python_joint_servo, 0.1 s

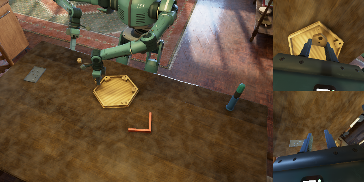R joints 101 74 -95 133 70 -77 106, 429 -273 266, 51 1 -86, 60 71 36, 37. L joints 88 -1 -105 64 -83 73 -7, 502 -64 122, -1 -7 -100, -94 -33 3, 39. Torso joints 399. Base. Camera 1258 502 1111, -59 -24 -77, -38 92 0
right.servo_j([1.761, 1.293, -1.650, 2.324, 1.223, -1.337, 1.855])
right.gripper.move(0.037)
left.servo_j([1.540, -0.017, -1.827, 1.110, -1.442, 1.269, -0.129])
left.gripper.move(0.039)
torso.move(0.399)
base.move(0.000, 0.000, 0.000)

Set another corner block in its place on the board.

right.servo_j([1.758, 1.290, -1.652, 2.318, 1.222, -1.343, 1.854])
left.servo_j([1.473, -0.107, -1.879, 0.979, -1.477, 1.257, -0.073])
left.gripper.move(0.000)
